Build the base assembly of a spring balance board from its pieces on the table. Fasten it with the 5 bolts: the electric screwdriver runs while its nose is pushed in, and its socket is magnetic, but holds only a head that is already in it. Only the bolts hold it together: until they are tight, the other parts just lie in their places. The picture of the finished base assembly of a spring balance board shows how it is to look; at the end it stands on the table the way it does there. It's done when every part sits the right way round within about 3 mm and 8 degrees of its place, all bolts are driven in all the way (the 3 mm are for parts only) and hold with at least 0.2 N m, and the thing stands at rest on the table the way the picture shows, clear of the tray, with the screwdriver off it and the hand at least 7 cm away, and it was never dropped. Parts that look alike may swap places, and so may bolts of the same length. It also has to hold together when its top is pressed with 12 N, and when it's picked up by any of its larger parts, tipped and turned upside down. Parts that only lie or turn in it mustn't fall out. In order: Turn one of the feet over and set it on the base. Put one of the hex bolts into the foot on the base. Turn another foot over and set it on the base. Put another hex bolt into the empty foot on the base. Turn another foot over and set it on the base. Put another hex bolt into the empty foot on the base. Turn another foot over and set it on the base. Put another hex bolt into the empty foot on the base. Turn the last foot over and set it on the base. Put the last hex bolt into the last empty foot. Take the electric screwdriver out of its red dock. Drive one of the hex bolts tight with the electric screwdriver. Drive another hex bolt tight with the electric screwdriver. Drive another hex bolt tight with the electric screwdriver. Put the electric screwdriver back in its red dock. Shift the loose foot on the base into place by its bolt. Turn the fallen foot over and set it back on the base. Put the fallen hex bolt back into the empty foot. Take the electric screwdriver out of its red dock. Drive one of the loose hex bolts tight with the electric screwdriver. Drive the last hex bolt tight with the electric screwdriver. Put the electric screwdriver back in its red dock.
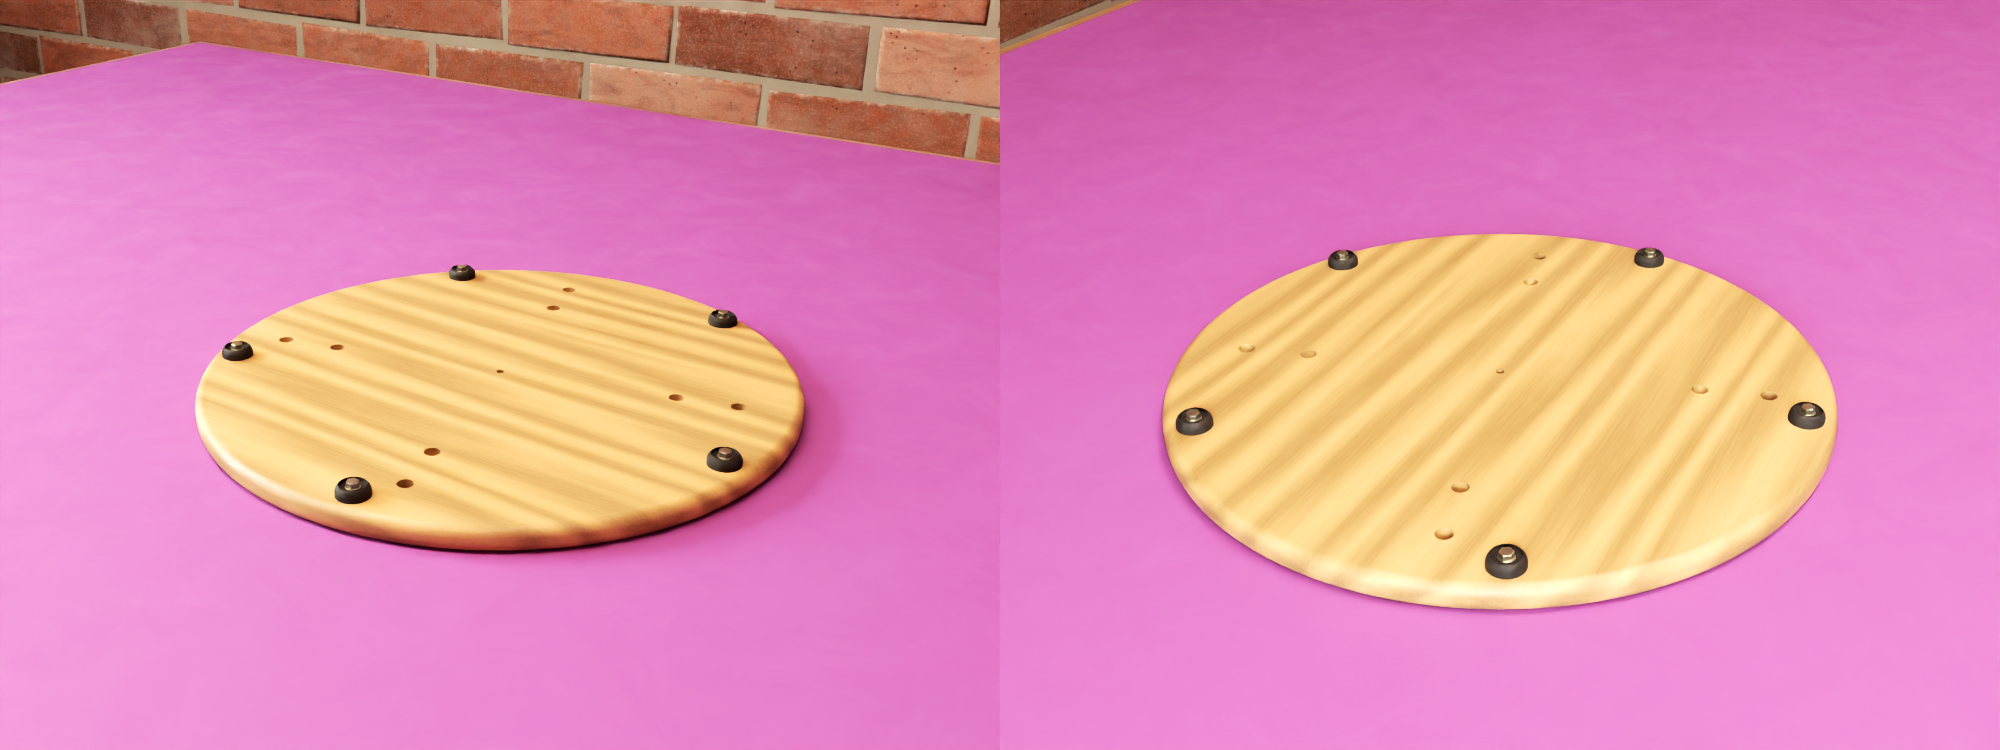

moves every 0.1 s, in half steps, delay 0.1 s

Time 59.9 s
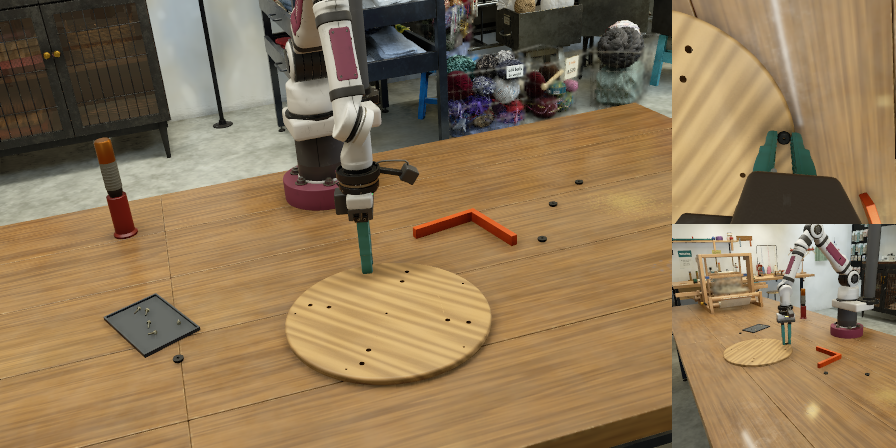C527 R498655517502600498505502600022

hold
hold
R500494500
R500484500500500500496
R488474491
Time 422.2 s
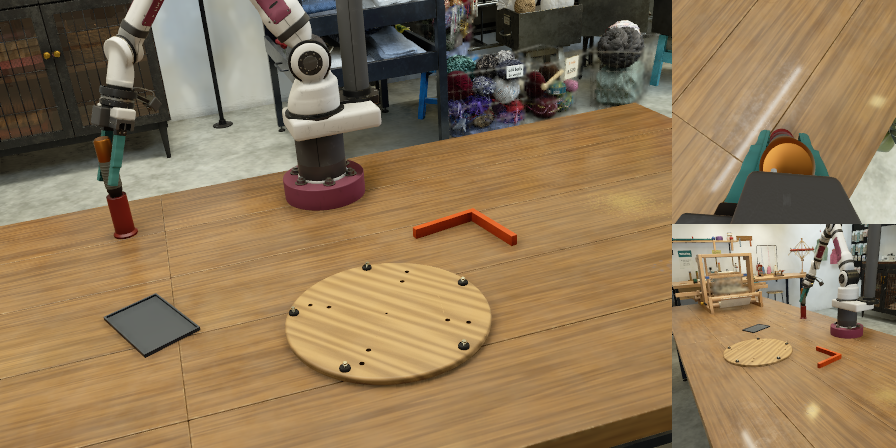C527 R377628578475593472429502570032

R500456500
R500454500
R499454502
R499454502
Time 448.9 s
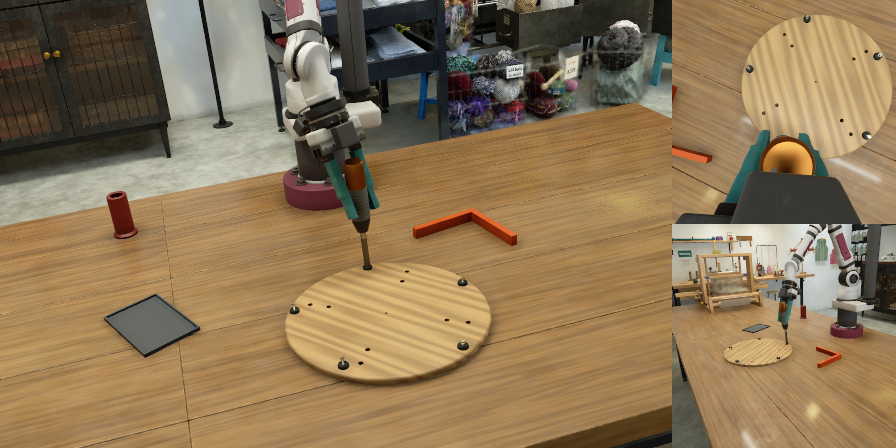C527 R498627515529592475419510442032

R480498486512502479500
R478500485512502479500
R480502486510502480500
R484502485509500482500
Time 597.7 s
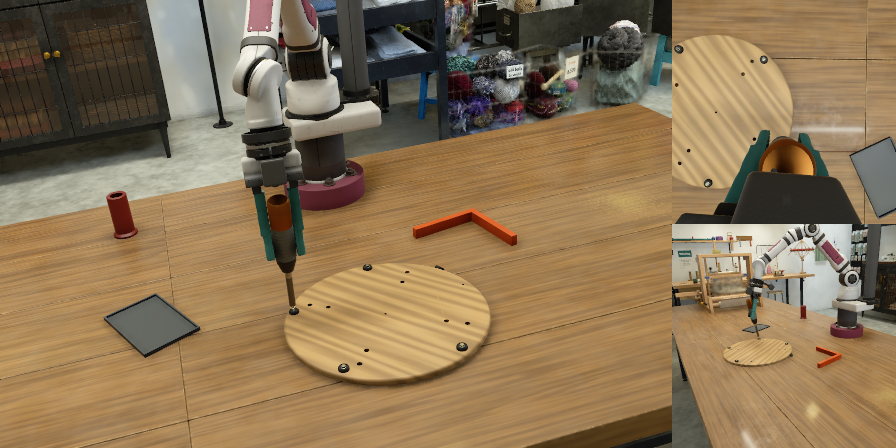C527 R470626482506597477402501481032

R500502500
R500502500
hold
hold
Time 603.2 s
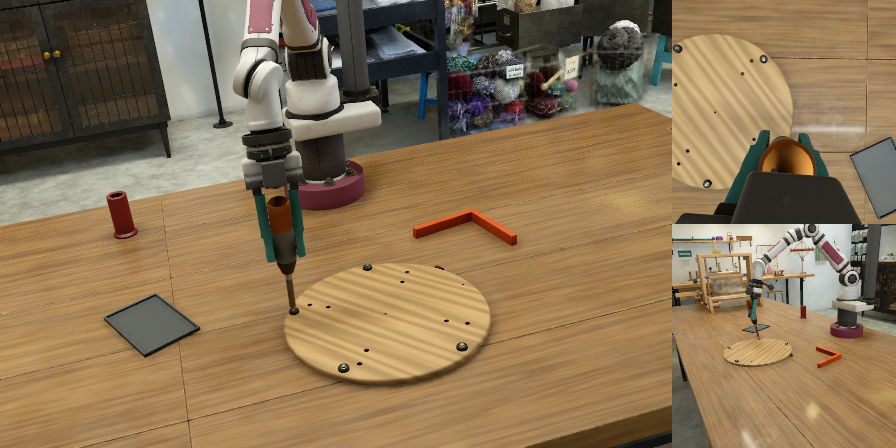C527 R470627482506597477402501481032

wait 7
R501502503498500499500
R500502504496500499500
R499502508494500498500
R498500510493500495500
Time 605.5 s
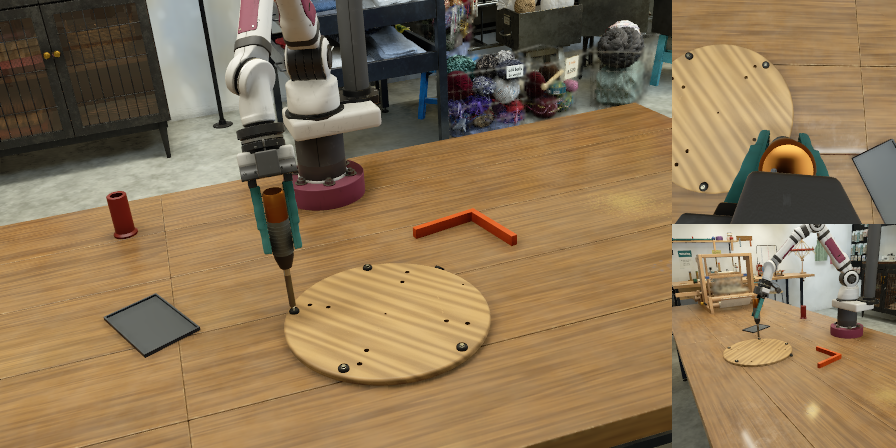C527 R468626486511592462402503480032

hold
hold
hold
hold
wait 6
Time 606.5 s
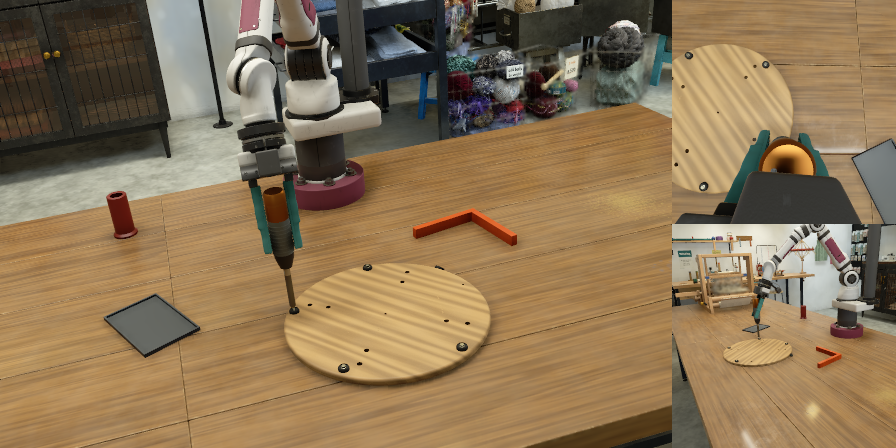C527 R469626486510592462402503480032

hold
hold
hold
hold
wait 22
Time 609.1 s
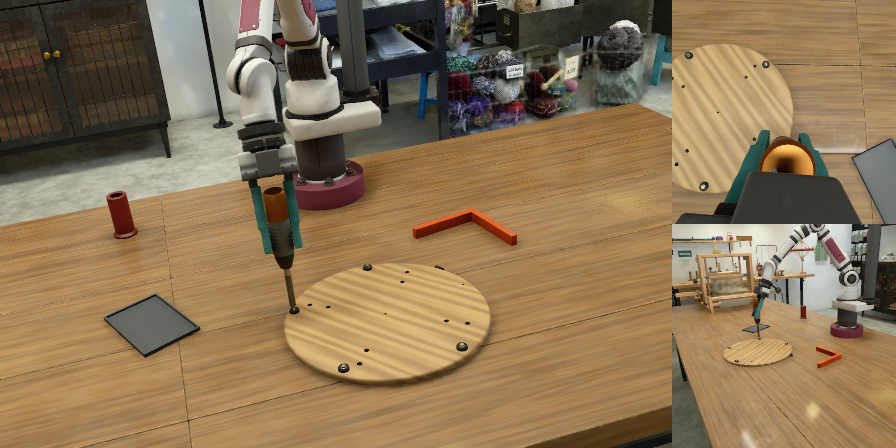C527 R469626487510592462402503480032

hold
hold
hold
hold
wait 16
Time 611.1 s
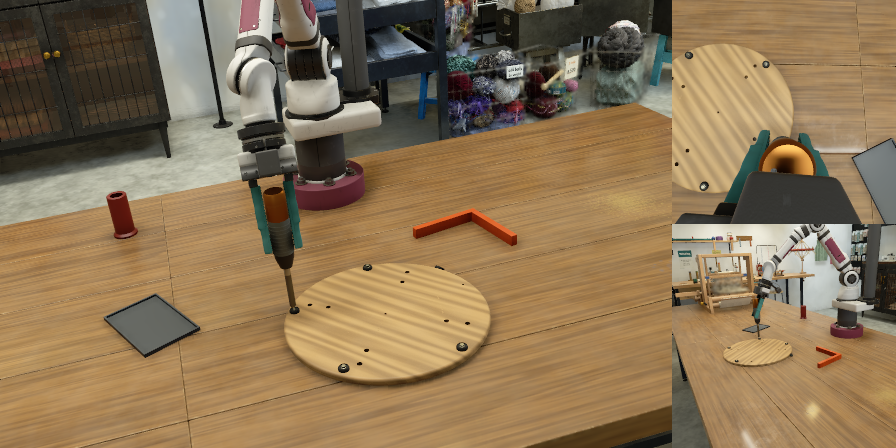C527 R469626487510592462402503480032

hold
hold
R500500500
hold
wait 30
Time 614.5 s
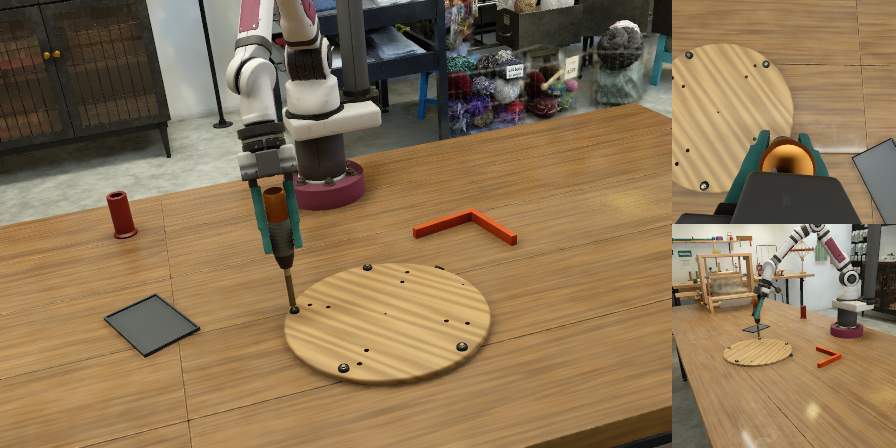C527 R469626487511592463402503480032

hold
hold
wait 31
R500498500
hold
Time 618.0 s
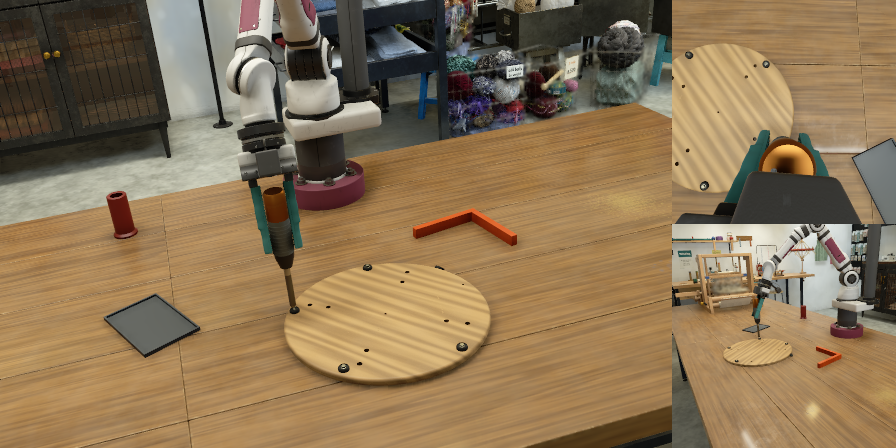C527 R469626487511592463402503480032

hold
R500496500
hold
R500496500
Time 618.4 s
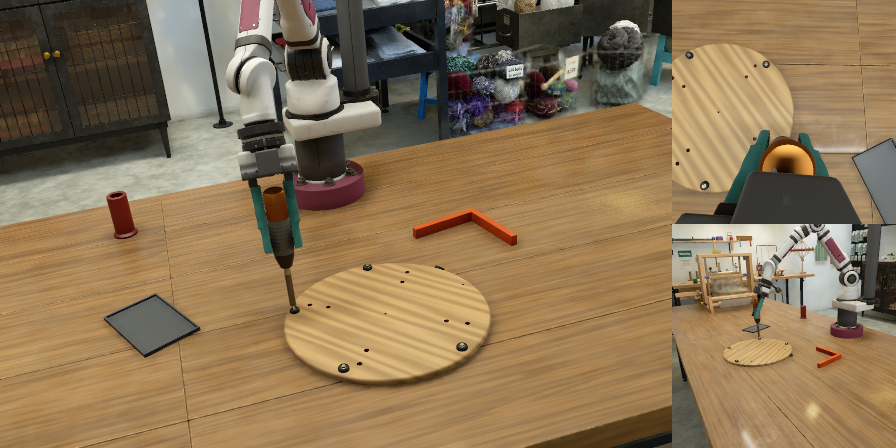C527 R469626487511592463402503480032

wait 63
R500500500
hold
hold
R499498502
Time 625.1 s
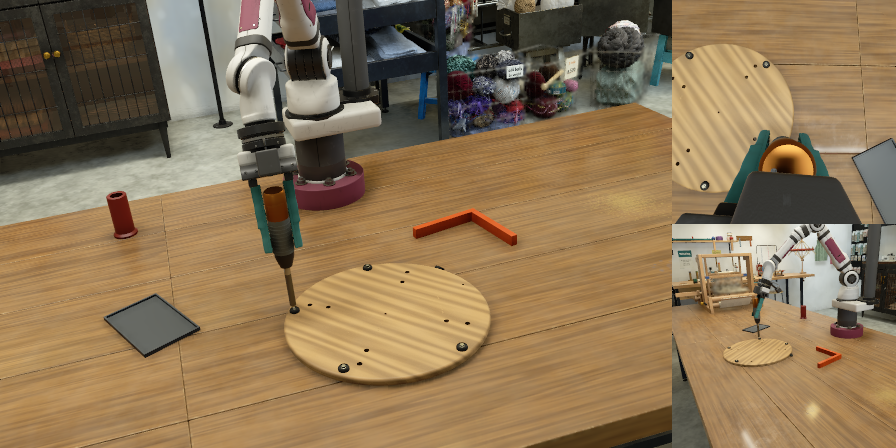C527 R469626486511592463402503480032

R501498503
R500498504
hold
R501498503
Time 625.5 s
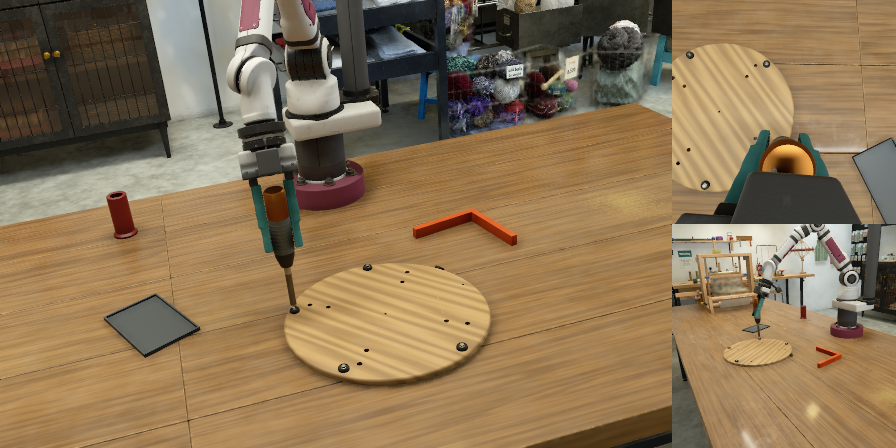C527 R469626487510592463402503480032

R501498503
hold
hold
R500500500
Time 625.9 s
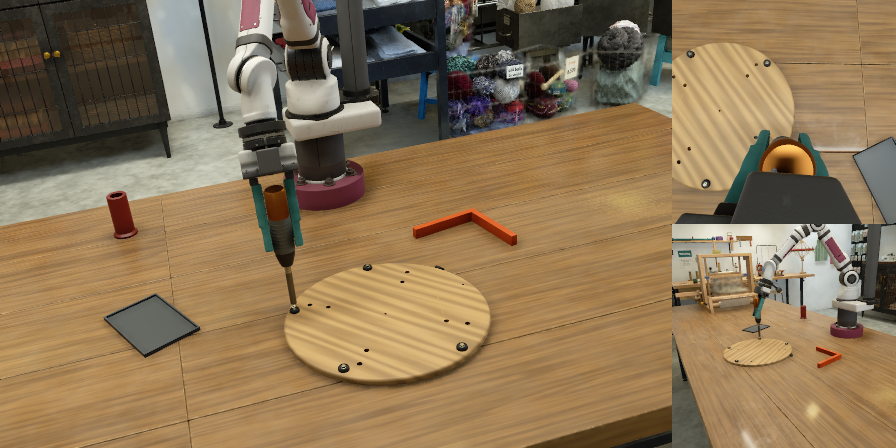C527 R469625487510592463402503480032

hold
hold
hold
hold
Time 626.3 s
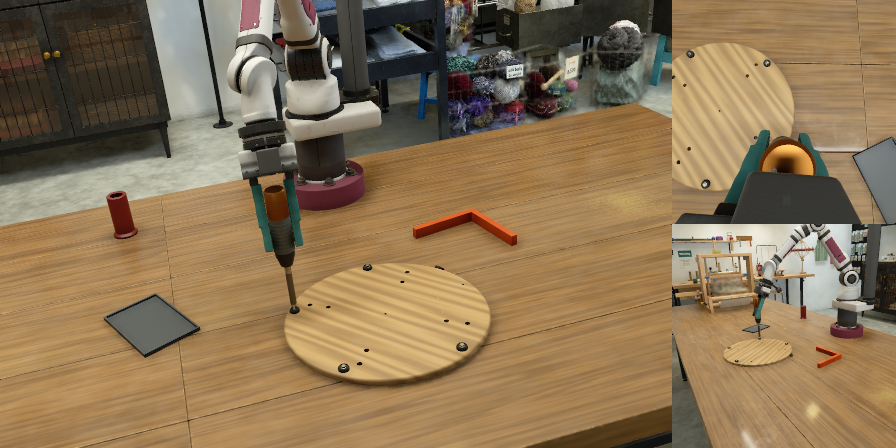C527 R469626487510592463402503480032

hold
hold
hold
hold
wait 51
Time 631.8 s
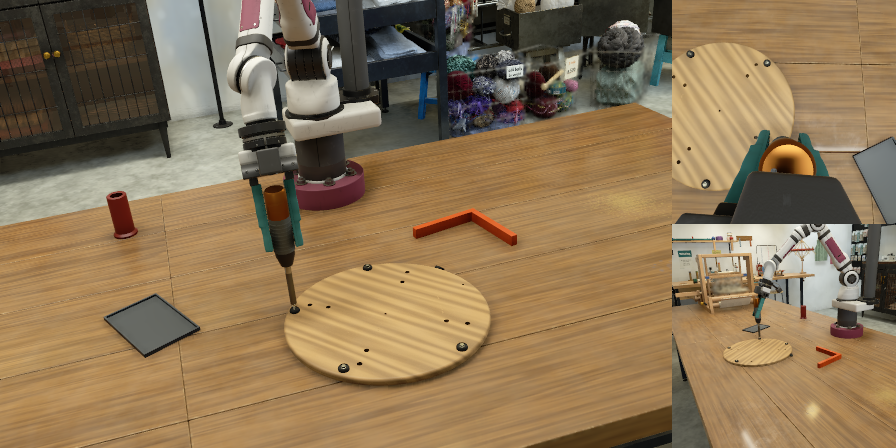C527 R469626487510592463402503480032

hold
hold
R500502500
R499502502
R499504502
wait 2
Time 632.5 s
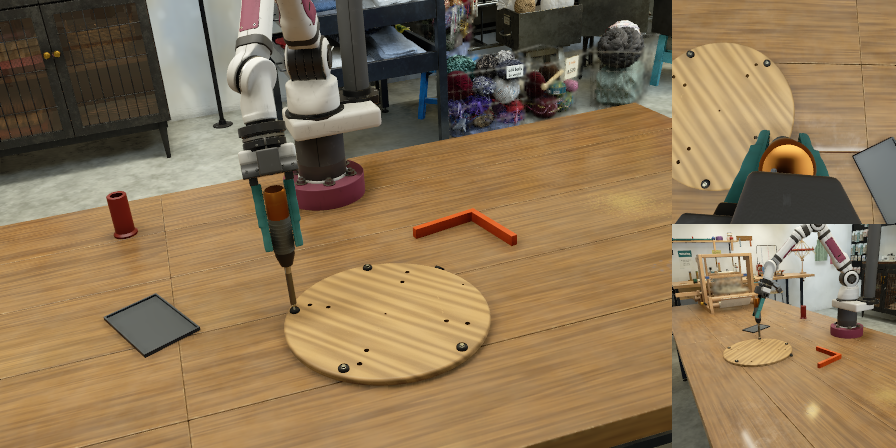C527 R469626487511592462402503480032

hold
hold
hold
hold
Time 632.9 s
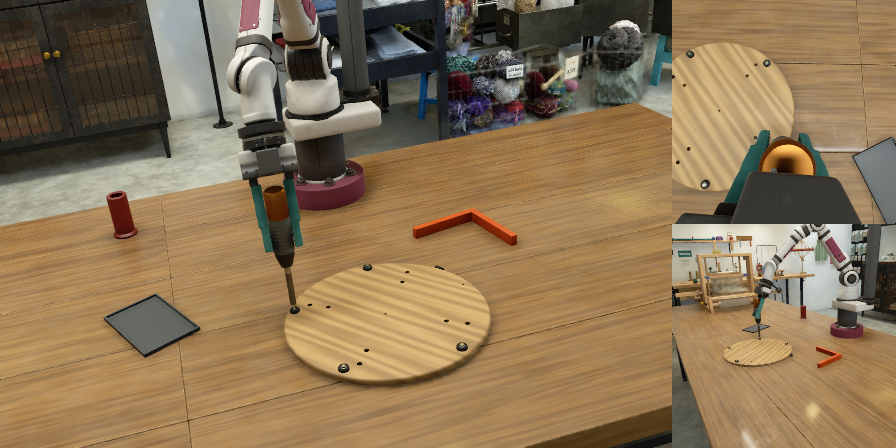C527 R469626487511592462402503480032

hold
hold
hold
hold
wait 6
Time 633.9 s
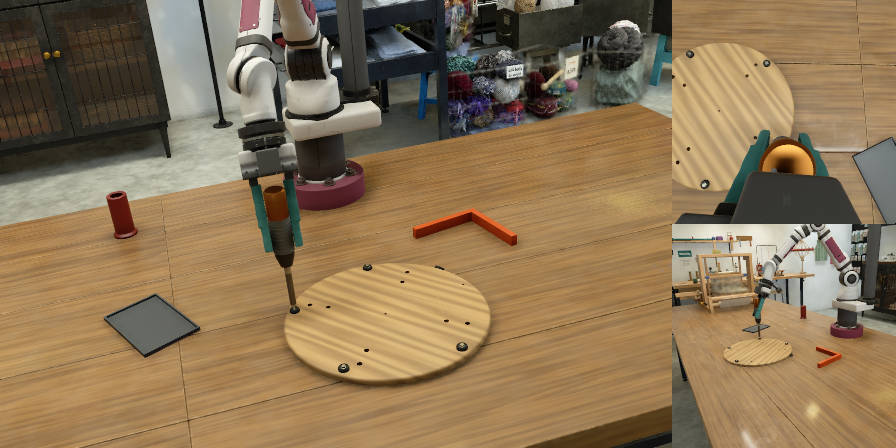C527 R469626487510592462402503480032

hold
hold
hold
hold
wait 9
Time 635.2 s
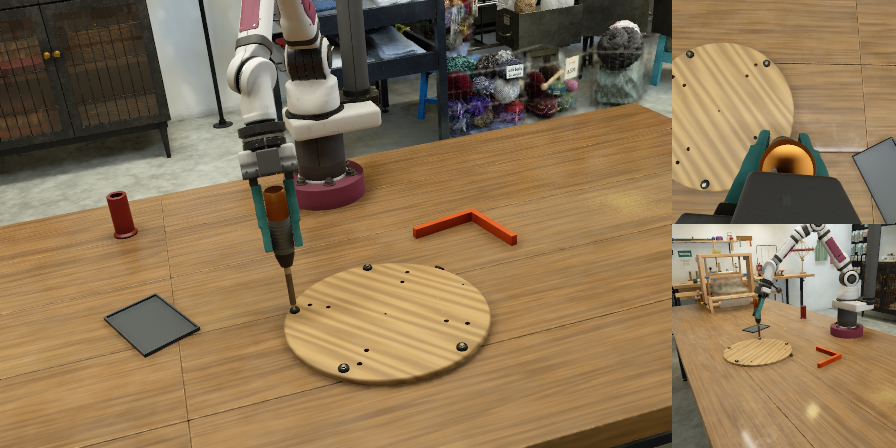C527 R469626487510592462402503480032

hold
hold
hold
hold
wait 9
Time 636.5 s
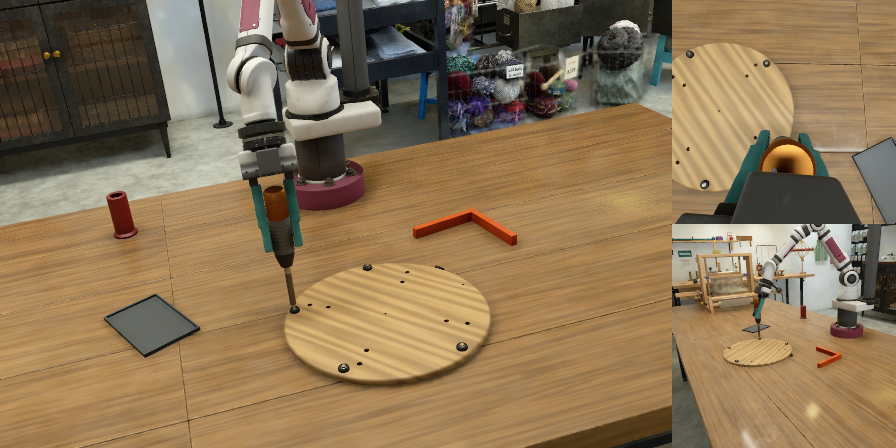C527 R469626487510592462402503480032

hold
hold
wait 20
R499502502
R499500502
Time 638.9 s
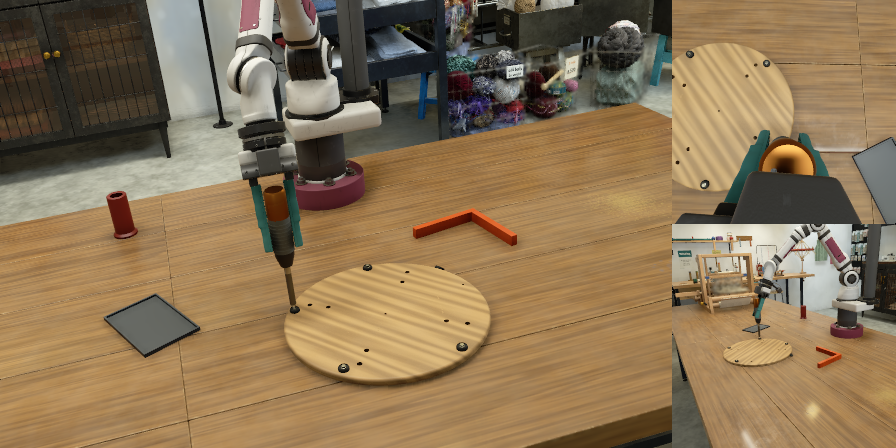C527 R469626487510592462402503480032

hold
R500498500
R500496500
R501496498
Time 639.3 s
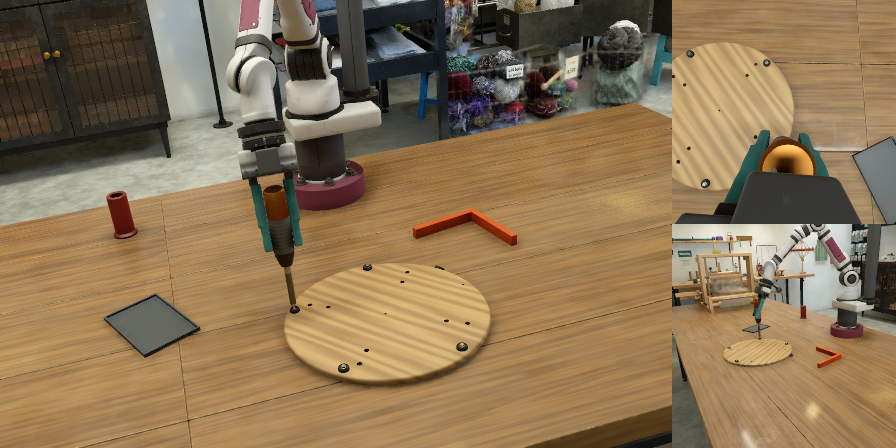C527 R469626488511592463402503480032

R501494498
hold
hold
hold
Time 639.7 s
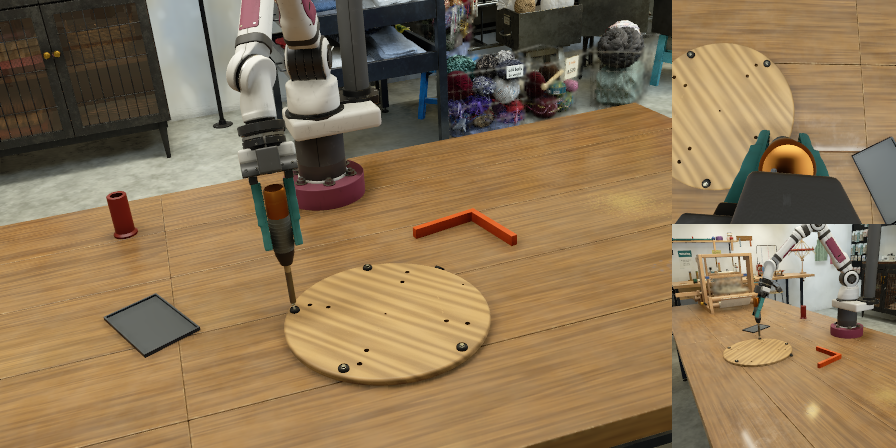C527 R469625487511592463402503480032

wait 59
R500496500
R501494498
R501492498
R501490498
R501490498
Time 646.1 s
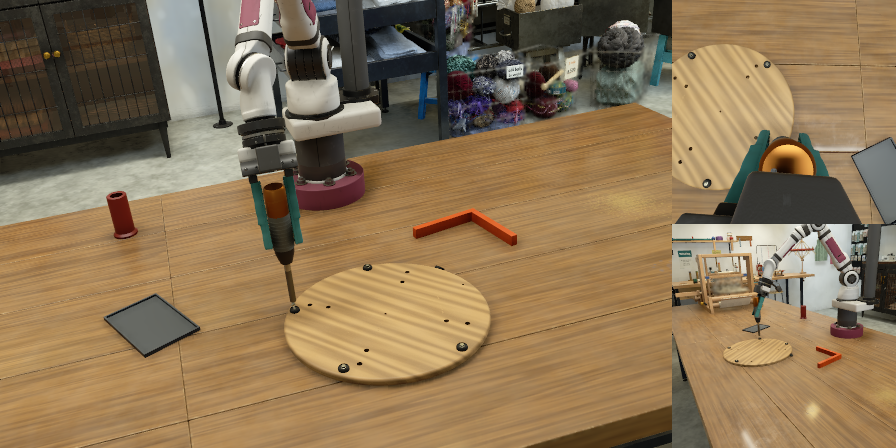C527 R469624487511592463402503480032

R501492498
hold
hold
hold
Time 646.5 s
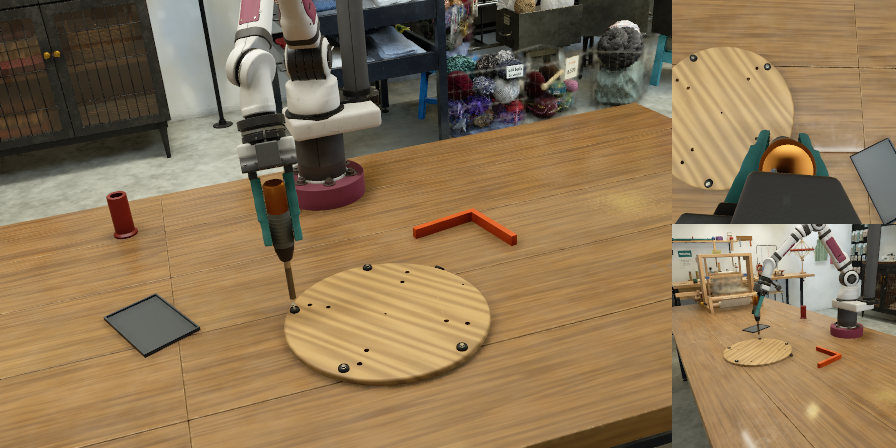C527 R469623487511592463402503480032

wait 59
R499500502
R499504504
R499506504
R499504502
R500502500
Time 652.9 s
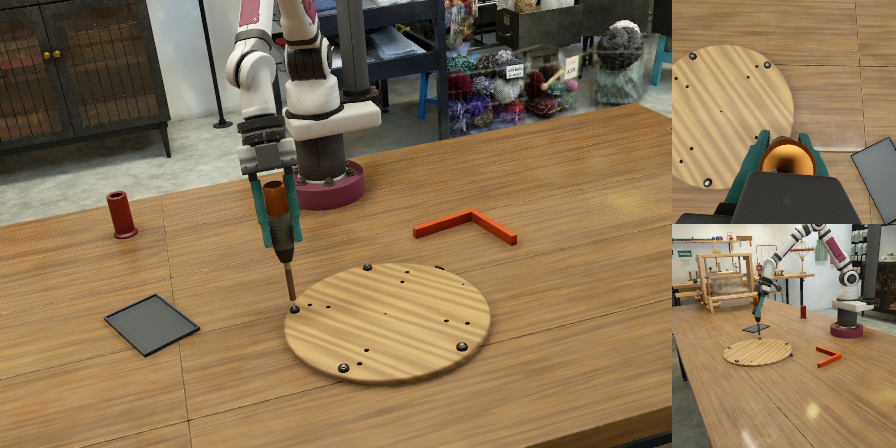C527 R469624487511592463402503480032

R500502500
hold
hold
R499498502
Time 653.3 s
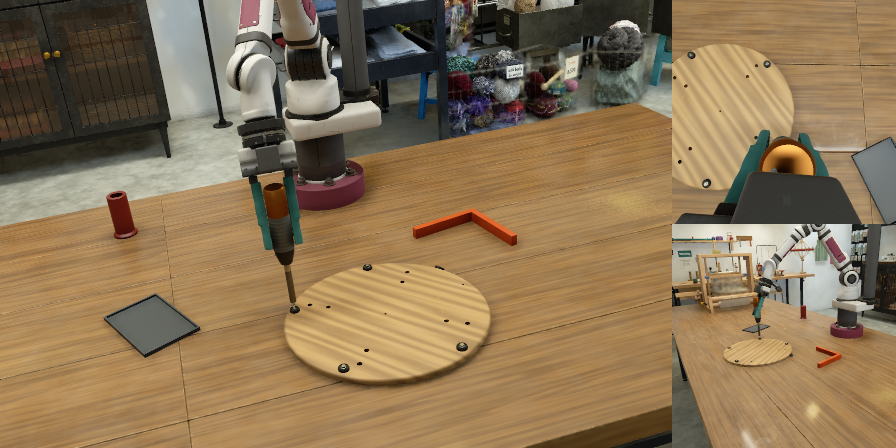C527 R469625487511592463402503480032

hold
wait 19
R500500500
R500504500
R500506500499500502500
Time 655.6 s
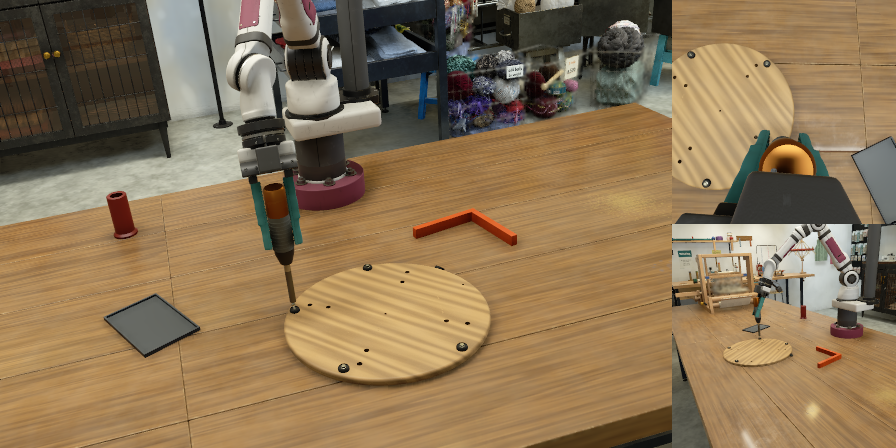C527 R469625487511592463402503480032

R500506500
R500506500
R500508500
hold
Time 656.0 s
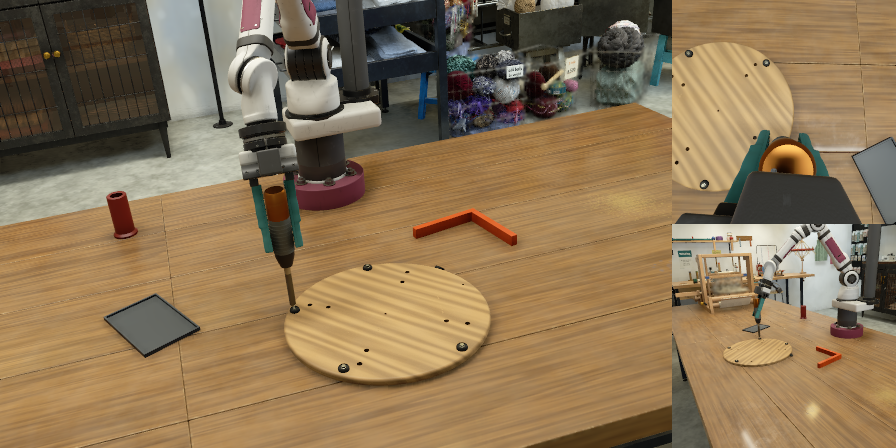C527 R469626487510592462402502480032

R500506500
R499506502
R499508502
hold
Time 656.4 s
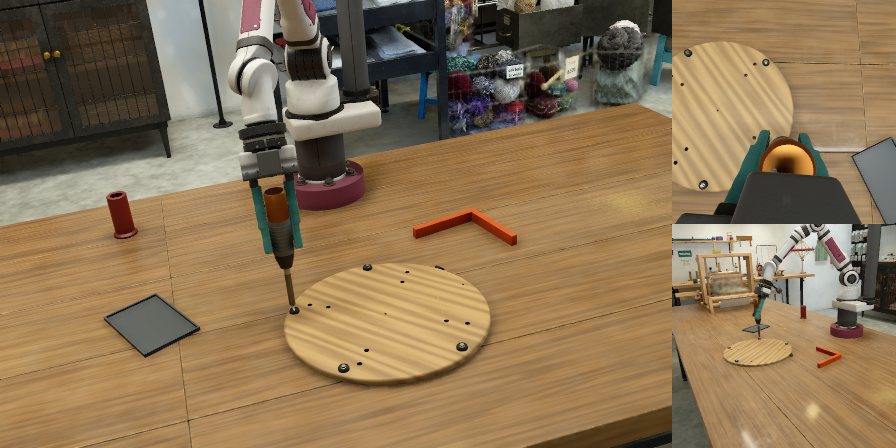C527 R468626487510592462402502480032

hold
hold
R502508501
hold
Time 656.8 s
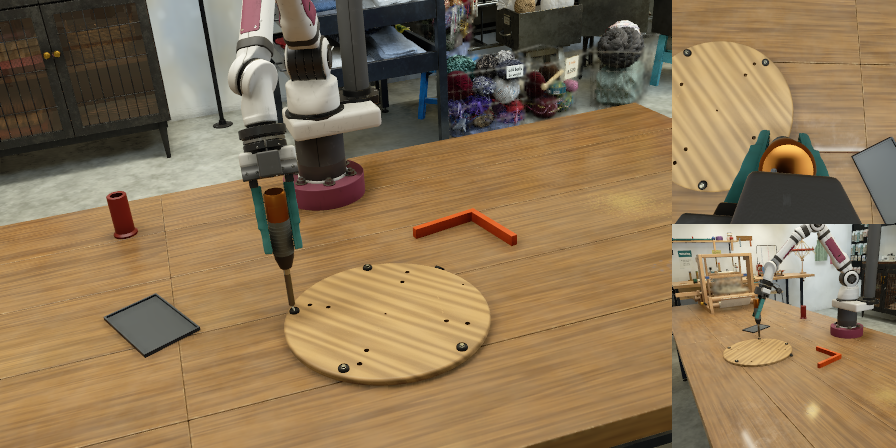C527 R468626487510592462402502480032

R502508501
hold
R502508501
hold
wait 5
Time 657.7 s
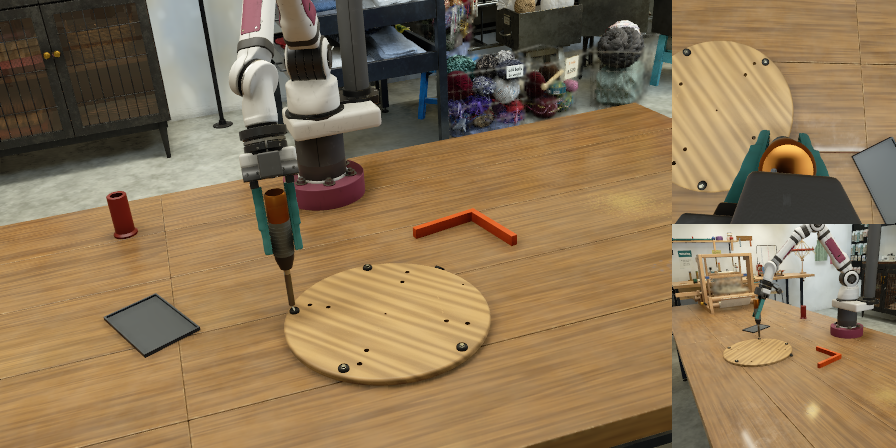C527 R468627487509592462402502480032

hold
R500504500
R500502500
R502500501
R502500501
R500498500
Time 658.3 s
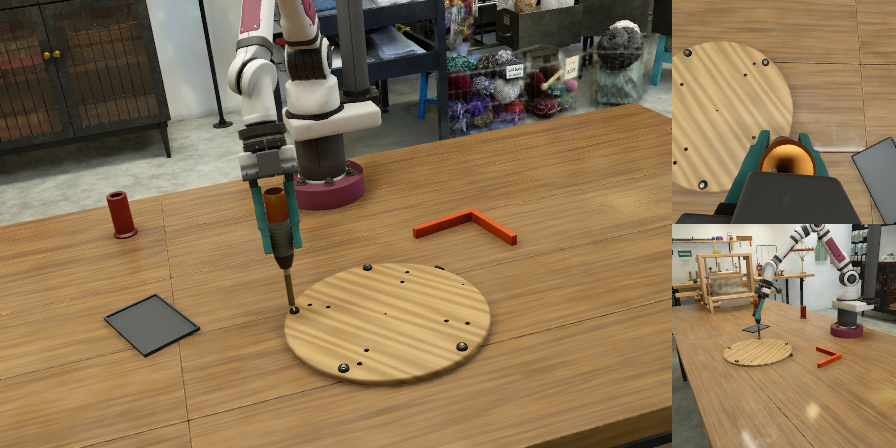C527 R468626487509592462402502480032

R500498500
R500498500
hold
hold
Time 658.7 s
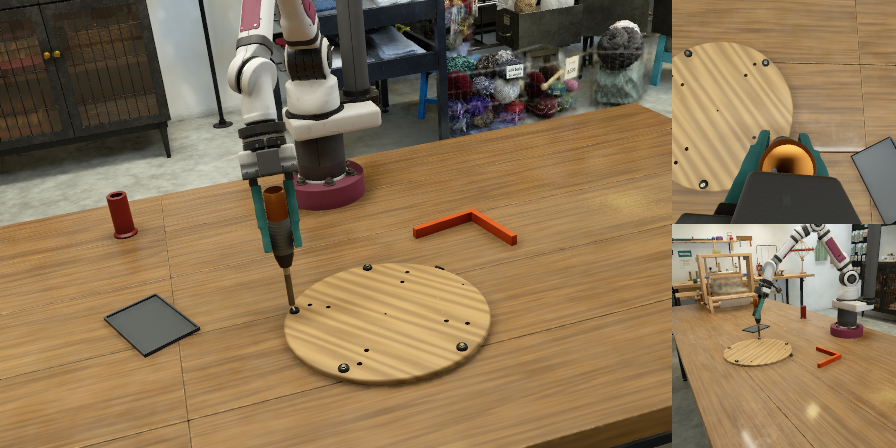C527 R468626487510592462402502480032

hold
hold
hold
hold
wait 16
